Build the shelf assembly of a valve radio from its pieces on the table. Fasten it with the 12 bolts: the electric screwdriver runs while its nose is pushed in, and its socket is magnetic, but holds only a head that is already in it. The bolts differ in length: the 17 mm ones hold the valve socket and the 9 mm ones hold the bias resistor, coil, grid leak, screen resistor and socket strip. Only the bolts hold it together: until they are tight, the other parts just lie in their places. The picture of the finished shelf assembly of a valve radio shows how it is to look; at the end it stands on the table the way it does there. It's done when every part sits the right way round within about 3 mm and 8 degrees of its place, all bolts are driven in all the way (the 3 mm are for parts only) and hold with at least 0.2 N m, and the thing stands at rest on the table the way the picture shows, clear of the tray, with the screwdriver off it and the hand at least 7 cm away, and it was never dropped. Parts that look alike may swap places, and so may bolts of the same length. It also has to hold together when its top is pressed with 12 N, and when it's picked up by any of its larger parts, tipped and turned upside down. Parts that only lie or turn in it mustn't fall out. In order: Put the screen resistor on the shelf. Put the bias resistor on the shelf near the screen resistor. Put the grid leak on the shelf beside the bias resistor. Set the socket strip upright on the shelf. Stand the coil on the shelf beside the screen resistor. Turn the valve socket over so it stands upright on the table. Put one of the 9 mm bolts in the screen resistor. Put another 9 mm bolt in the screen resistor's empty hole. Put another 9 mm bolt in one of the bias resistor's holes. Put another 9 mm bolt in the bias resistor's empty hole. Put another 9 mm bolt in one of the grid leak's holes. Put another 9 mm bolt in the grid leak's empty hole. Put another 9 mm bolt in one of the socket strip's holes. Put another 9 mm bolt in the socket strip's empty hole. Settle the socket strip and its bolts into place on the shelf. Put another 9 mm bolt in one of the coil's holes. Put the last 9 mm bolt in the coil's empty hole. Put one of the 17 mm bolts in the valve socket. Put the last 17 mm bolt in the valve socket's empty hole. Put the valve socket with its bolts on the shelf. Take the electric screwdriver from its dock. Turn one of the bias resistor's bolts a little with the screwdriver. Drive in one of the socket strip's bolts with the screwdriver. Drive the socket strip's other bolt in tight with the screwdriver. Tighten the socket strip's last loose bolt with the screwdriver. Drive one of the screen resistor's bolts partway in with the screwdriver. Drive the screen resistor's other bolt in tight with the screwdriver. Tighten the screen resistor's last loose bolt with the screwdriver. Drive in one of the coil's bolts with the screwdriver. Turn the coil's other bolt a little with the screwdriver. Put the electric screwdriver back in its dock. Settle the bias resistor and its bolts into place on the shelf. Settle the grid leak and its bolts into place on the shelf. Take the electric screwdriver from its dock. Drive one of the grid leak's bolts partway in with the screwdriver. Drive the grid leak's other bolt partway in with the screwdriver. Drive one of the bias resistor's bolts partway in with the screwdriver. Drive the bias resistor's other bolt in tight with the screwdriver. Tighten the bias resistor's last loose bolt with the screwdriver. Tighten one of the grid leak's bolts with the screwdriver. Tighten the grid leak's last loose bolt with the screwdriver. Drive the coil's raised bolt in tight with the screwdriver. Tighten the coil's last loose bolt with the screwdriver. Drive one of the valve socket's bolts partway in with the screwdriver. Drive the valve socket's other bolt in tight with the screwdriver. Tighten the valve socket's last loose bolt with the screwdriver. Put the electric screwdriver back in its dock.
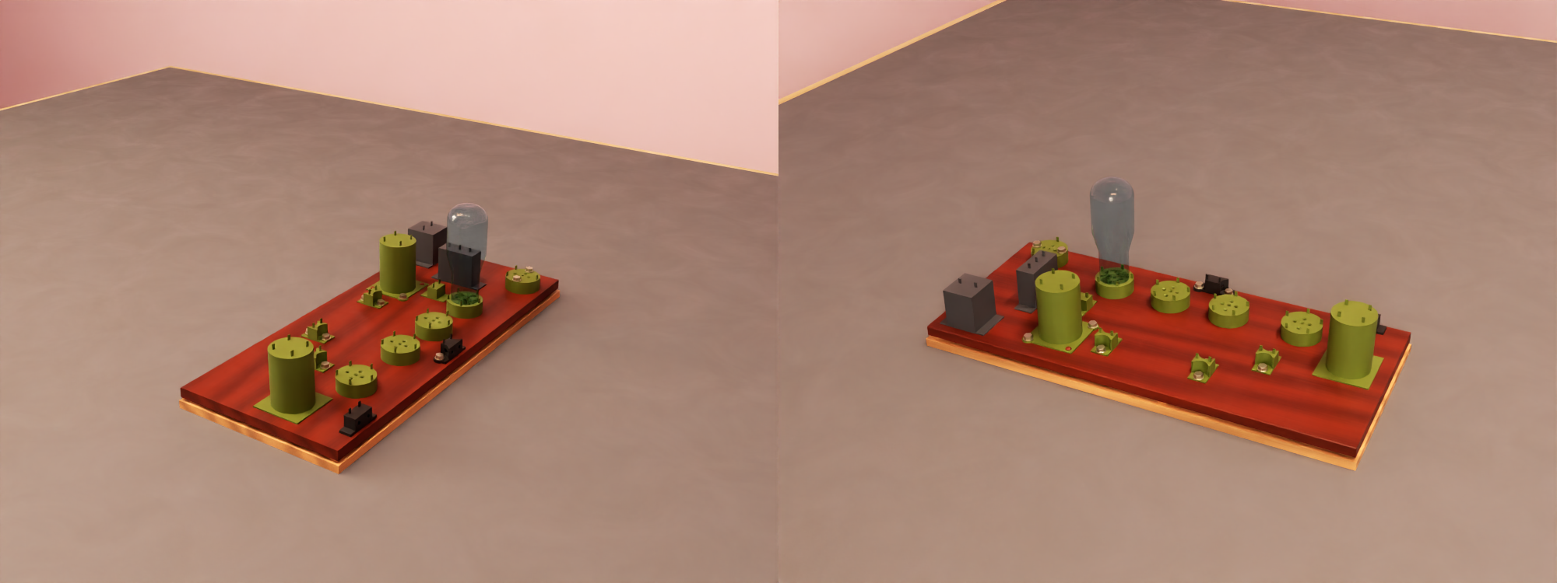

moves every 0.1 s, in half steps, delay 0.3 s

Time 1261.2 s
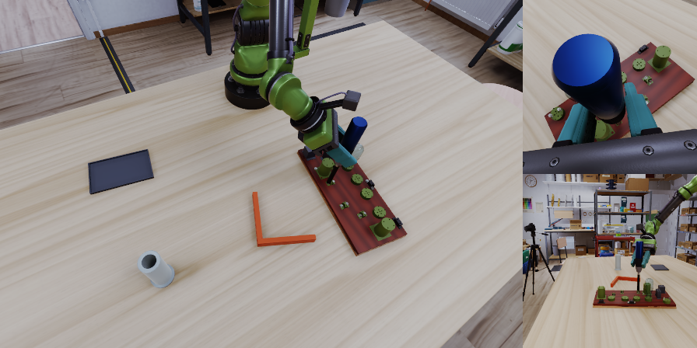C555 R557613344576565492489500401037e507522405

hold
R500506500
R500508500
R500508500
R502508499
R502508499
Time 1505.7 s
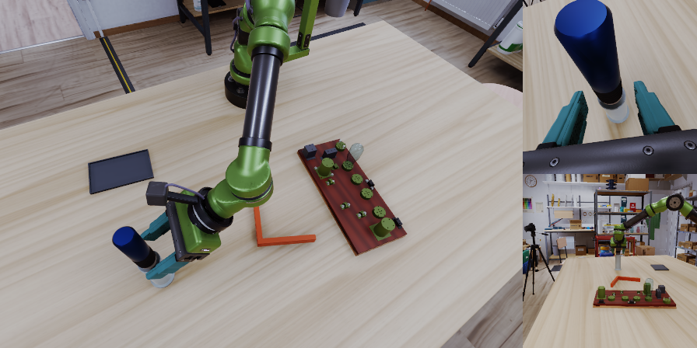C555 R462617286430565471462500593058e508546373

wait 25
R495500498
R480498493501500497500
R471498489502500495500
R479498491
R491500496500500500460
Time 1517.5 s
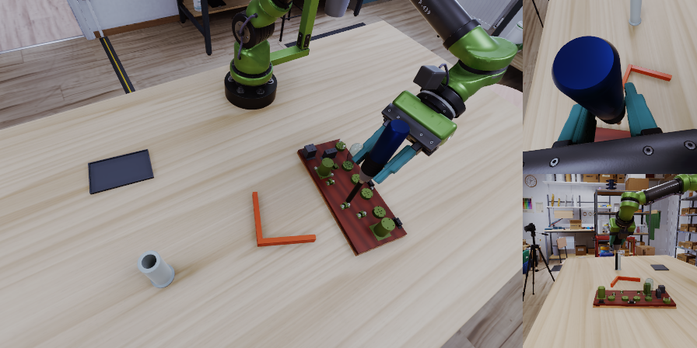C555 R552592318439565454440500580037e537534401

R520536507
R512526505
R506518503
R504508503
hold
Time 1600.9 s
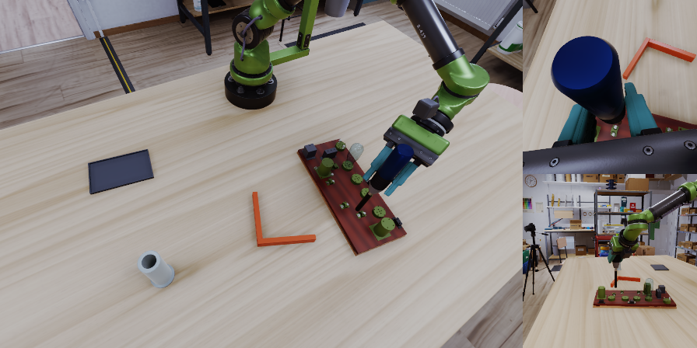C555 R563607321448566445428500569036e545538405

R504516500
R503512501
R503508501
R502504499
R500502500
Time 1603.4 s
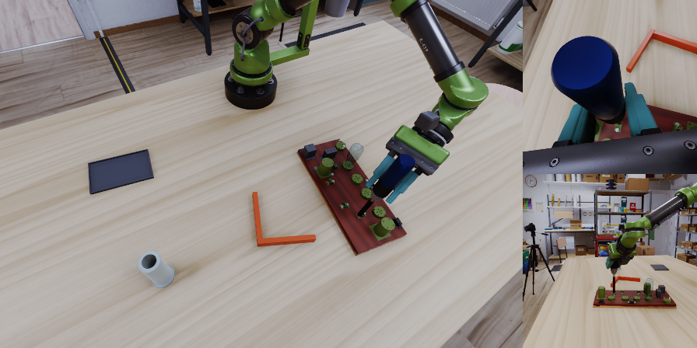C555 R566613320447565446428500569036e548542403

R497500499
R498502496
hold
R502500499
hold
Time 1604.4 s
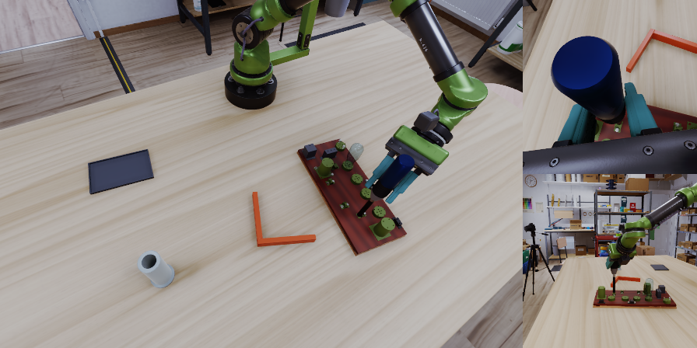C555 R566613320448565445428500569036e548542403

hold
hold
hold
R500504500
R500506500
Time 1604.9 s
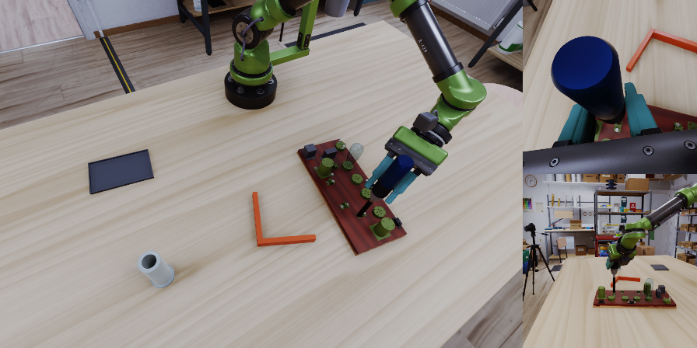C555 R566613320448565445428500569036e548542403

R500506500
R500506500
R500508500
R500508500
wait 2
R500508500
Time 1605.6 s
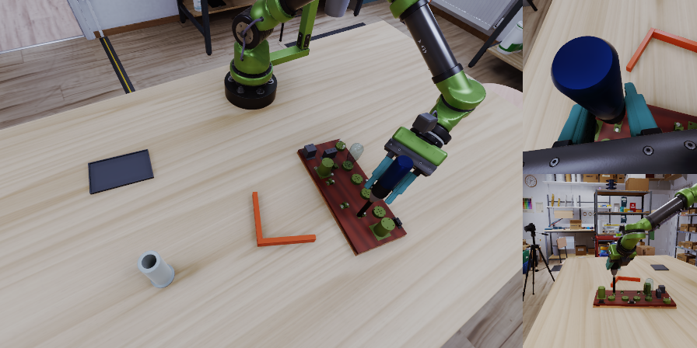C555 R566614320448565445428500569036e549542403

hold
hold
hold
hold
hold
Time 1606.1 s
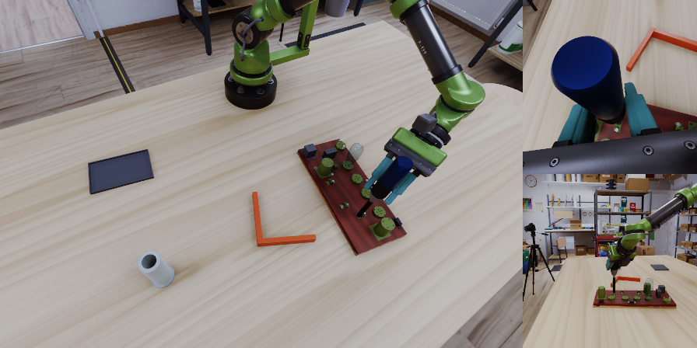C555 R566614320448565445428500569036e549542403

hold
hold
R500508500
hold
hold
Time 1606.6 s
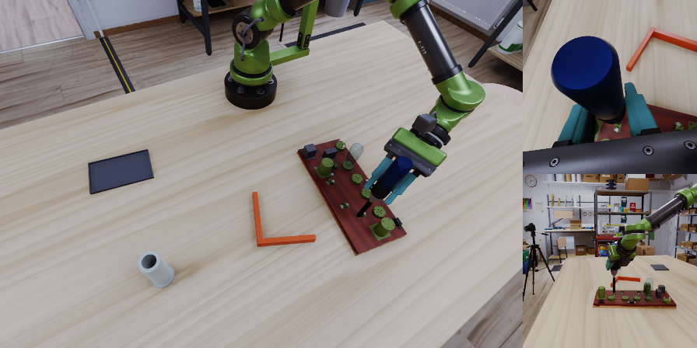C555 R566614320448565445428500569036e549542403

hold
hold
R500506500
hold
R500508500
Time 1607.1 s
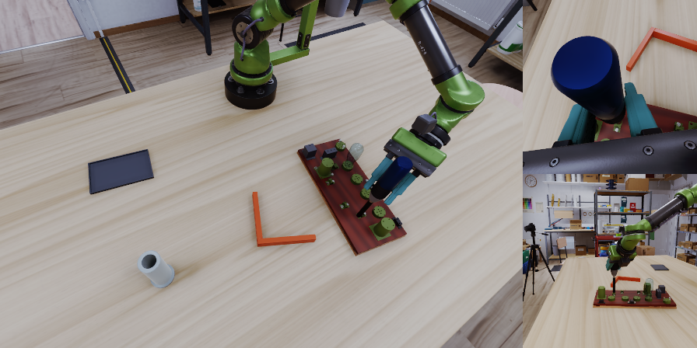C555 R566614320448565445427500569036e549542403

hold
hold
hold
hold
hold
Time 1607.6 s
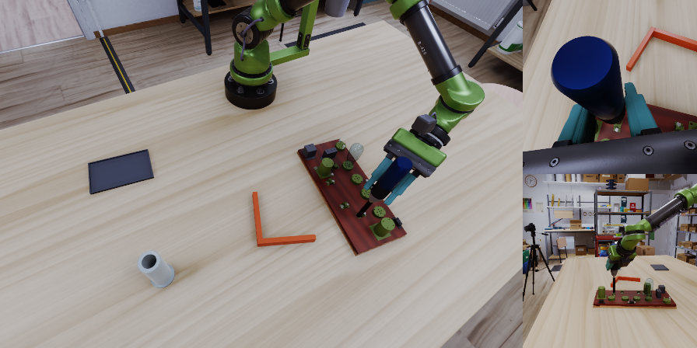C555 R566614320448565445428500569036e549542403

hold
Re505502504
hold
hold
hold
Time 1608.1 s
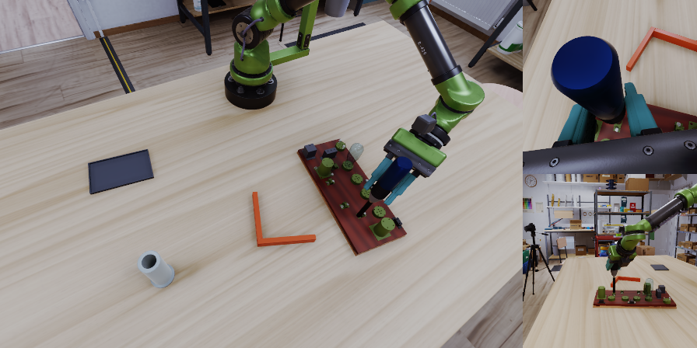C555 R566614320448565445428500569036e549542403

hold
hold
hold
hold
hold
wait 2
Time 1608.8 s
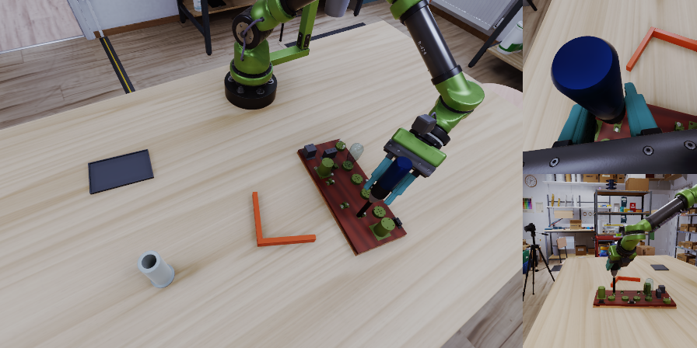C555 R566615320448565445428500569036e549542404

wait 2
R500504500
R500490500
R500474500
R501462502
R499454503
R498472505
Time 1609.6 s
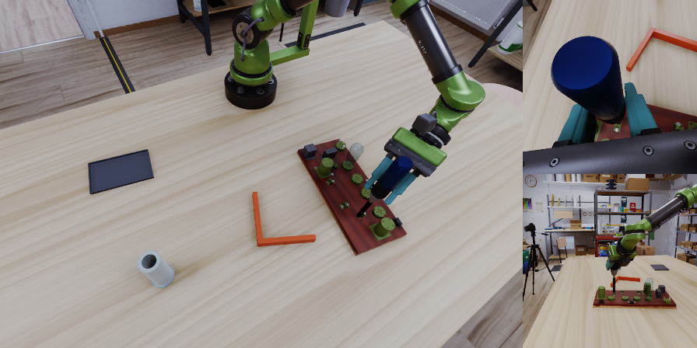C555 R566614320448565445428500569036e549542404

R497492506
R498502505
hold
hold
hold
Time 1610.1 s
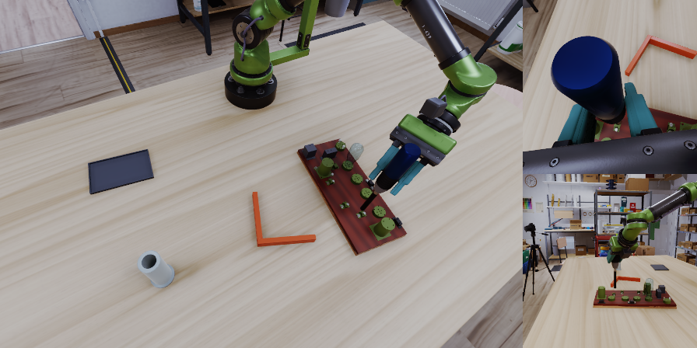C555 R566607321448566445428500569036e547539406

R500498500
hold
hold
R500498500500498500500
hold
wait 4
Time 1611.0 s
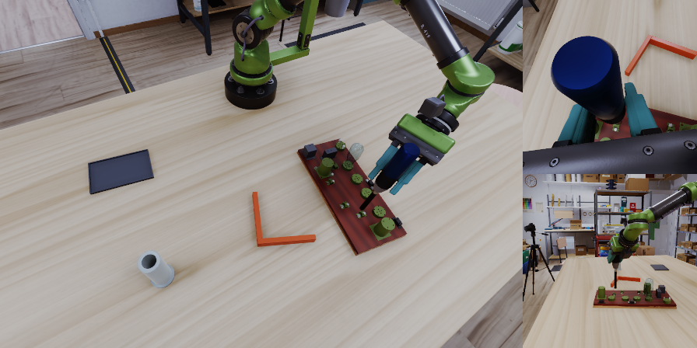C555 R566607322448566445427500569036e547539406

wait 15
R503500501
R509504500
R516510500
R519514501
R516516500
R509516500
R504512500
R500510500
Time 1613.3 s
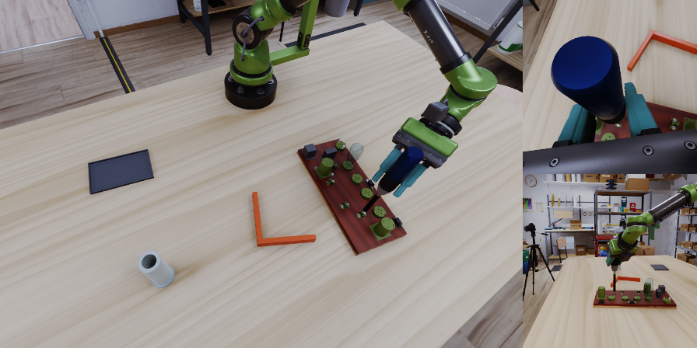C555 R569610322448566445427500569036e549541405

R500508500
R500504500
R500504500
hold
R500506500
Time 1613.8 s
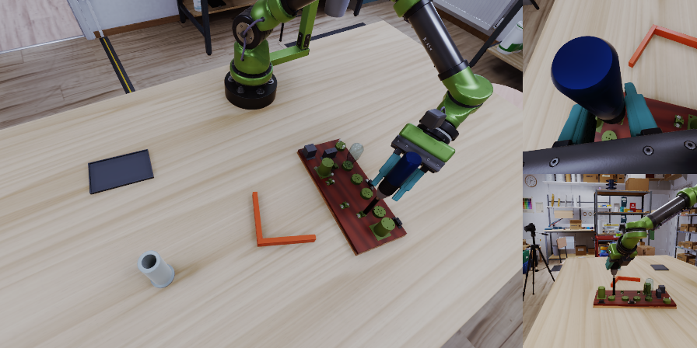C555 R570613322448566445427500568036e550543404

hold
hold
hold
hold
hold
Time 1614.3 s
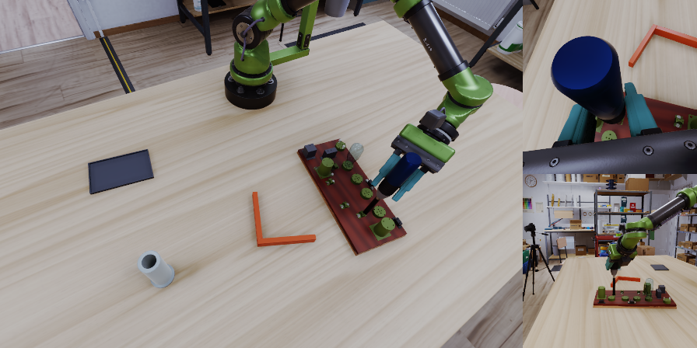C555 R570613322448565445427500568036e550543404

hold
R500502500
hold
R498500501
hold
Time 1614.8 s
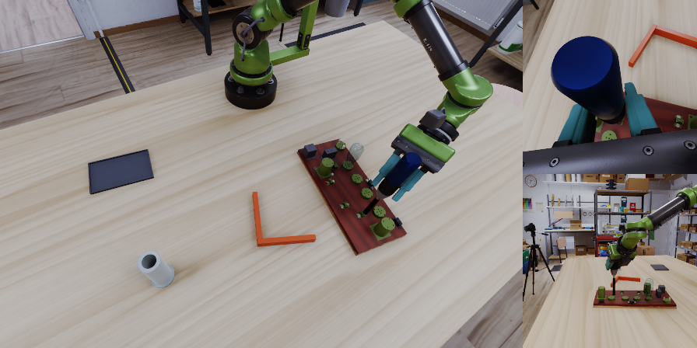C555 R570613322448565445427500568036e550543404

R500500500
R502500499
hold
hold
R501498502
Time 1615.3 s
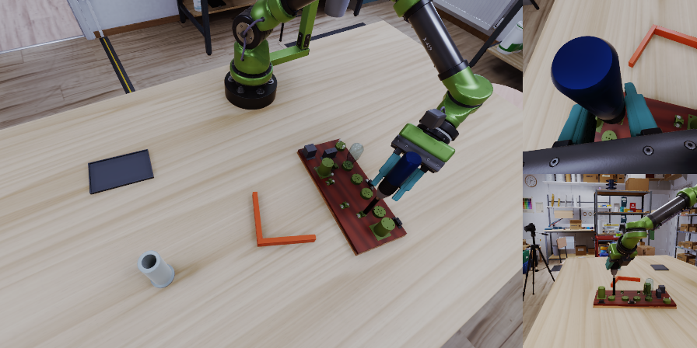C555 R570613322448566445427500569036e550543404

R499498503
hold
R497500499
hold
R499500498
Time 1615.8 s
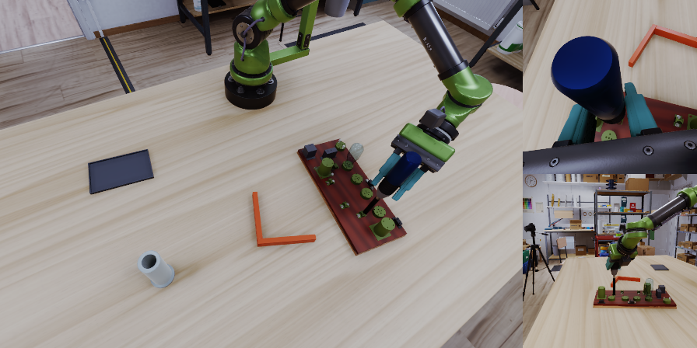C555 R570613322448565445427500569036e550543405

hold
hold
R500500500
R500504500
hold
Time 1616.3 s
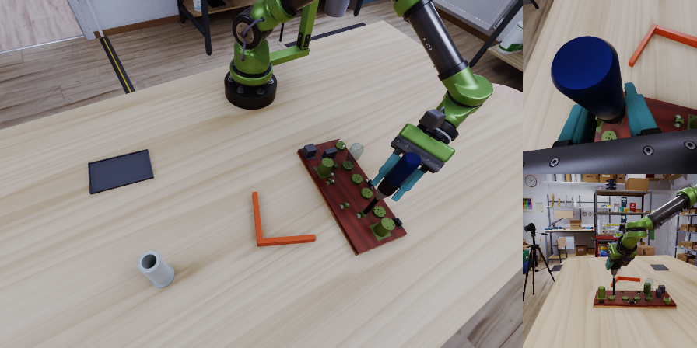C555 R570613322449566445427500568036e550542404

R500504500
hold
hold
hold
hold
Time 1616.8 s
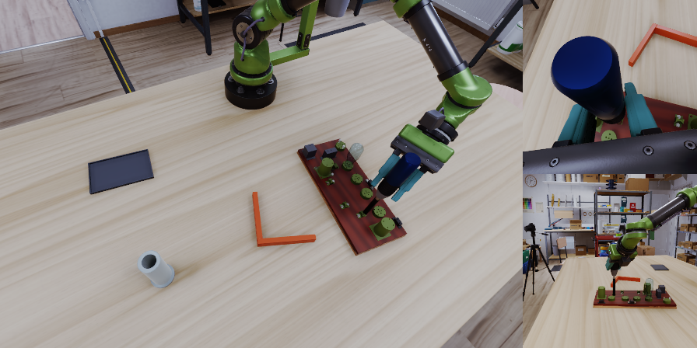C555 R570613322448566445427500569036e550543404

R500502500
R500504500
R500506500
R500506500
R500506500
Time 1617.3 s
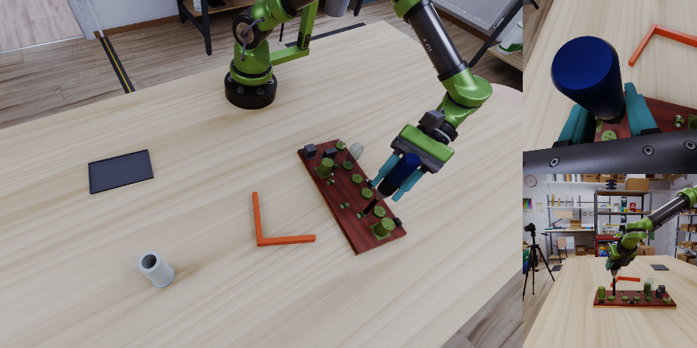C555 R570613322448566445427500569036e550543404

R500508500
hold
hold
hold
hold
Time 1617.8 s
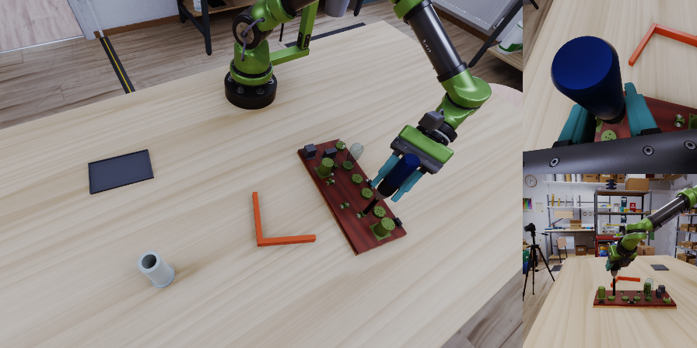C555 R570614322448566445427500569036e550543404

R500506500
hold
R500508500
hold
hold
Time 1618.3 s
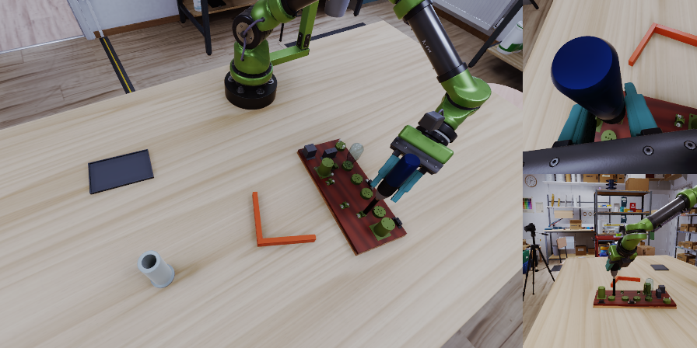C555 R570614322448565445427500569036e550543404

hold
hold
hold
hold
hold
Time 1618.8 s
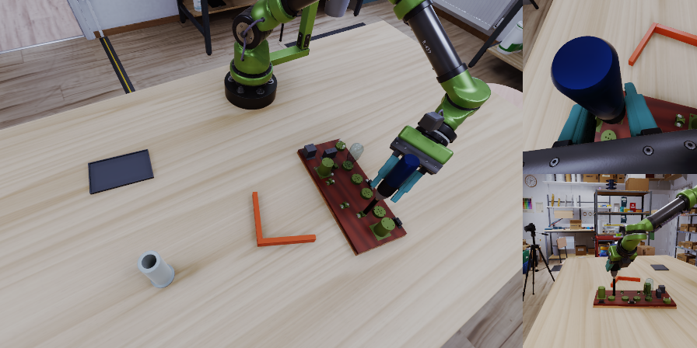C555 R570614322448565445427500569036e551543404

hold
R500508500
hold
hold
hold
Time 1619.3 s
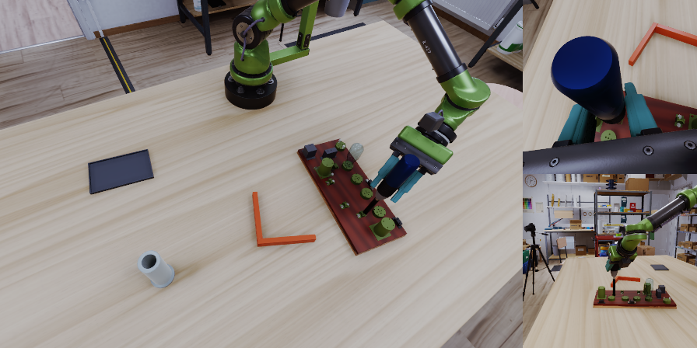C555 R570614322449565445427500568036e551543404

hold
hold
hold
hold
hold
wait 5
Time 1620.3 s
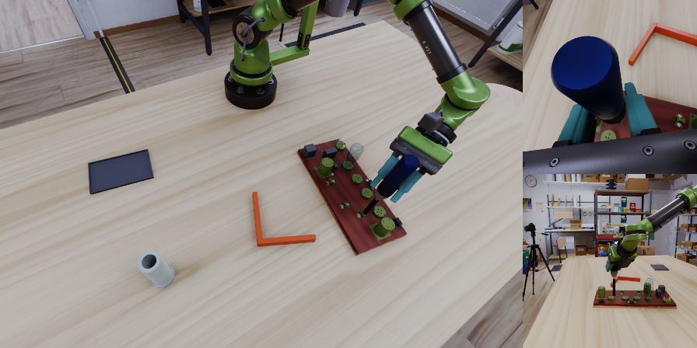C555 R570614322448565445427500569036e551543404

hold
hold
hold
hold
hold
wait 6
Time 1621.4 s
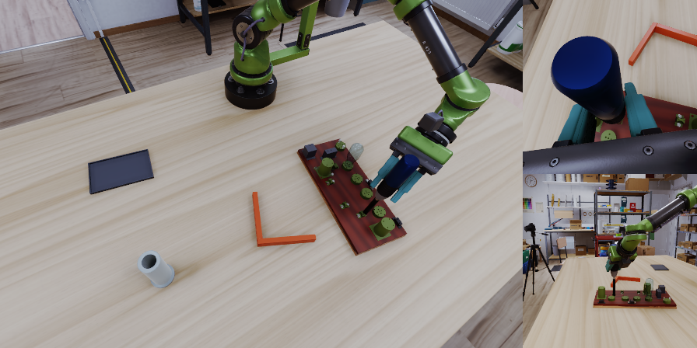C555 R570614322448565445427500569036e551543404

hold
hold
hold
hold
hold
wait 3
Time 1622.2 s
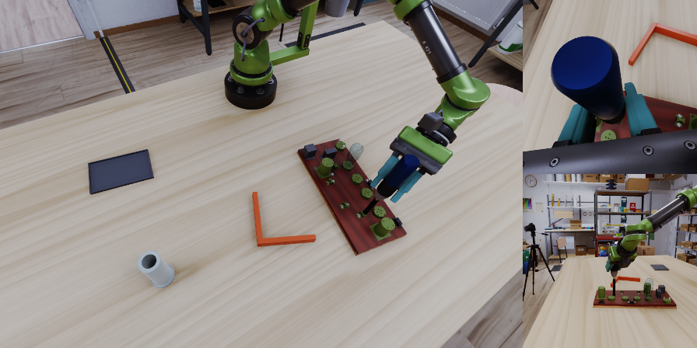C555 R570614322448565445427500569036e551543404

hold
R500506500
R500492500
R498474501
R492456507
R485438515
R472436529500496500500
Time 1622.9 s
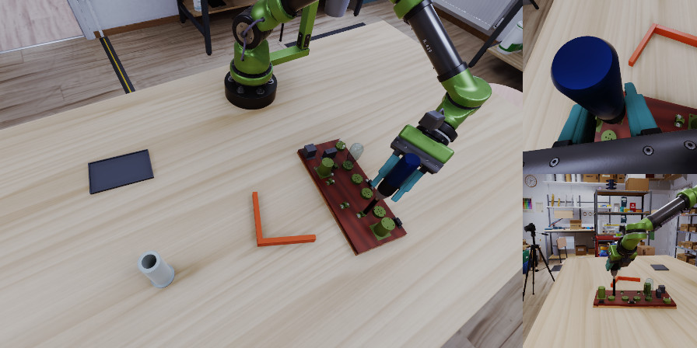C555 R570613322448566445427500569036e550543404

R461440542500494500500
R451454552501494502500
R444470556501494502500
R444486560500494500500
R443496563500494500500
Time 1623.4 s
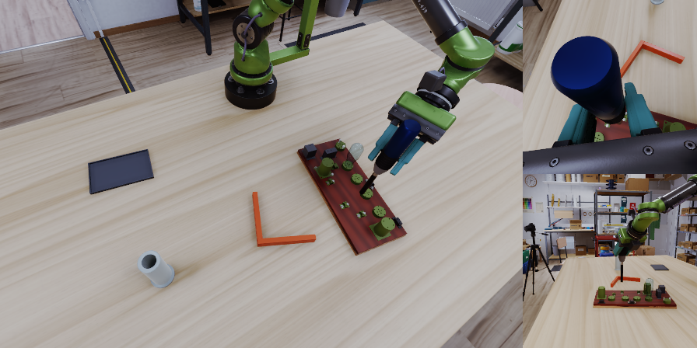C555 R563598329450566443425500566036e542532411

R444510565500492500500
R446520564500492500500
R455530554501494502500
R466534542501496502500
R476534527
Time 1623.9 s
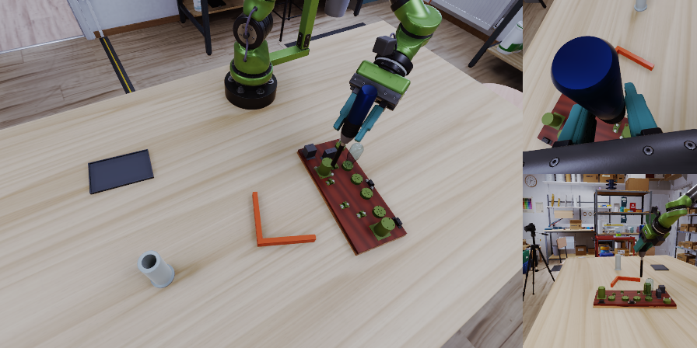C555 R547597346455566440420501560036e524520423

R486530517500498500500
R493522508
R496514505
R498506501
hold
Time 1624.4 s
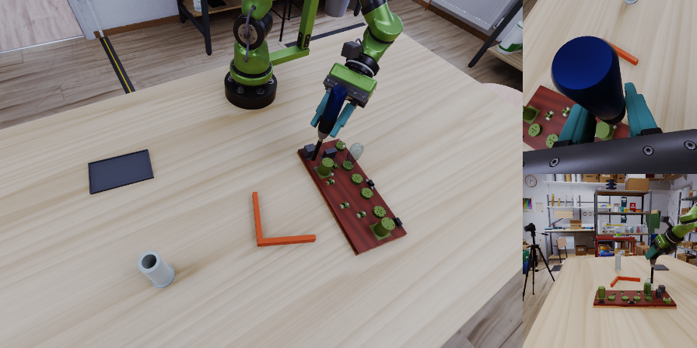C555 R540606354456565438418500558036e517518426

hold
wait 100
R504500500
R511504496
R515510494
R517512493
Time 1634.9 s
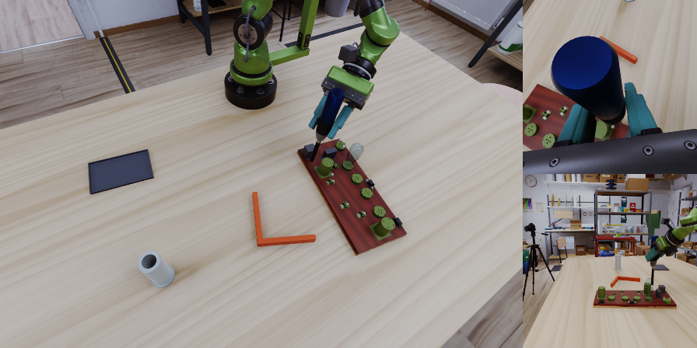C555 R540607354456565438418500558036e518518426

R514514497
R506514499
R502510499
R502506499
R500504500
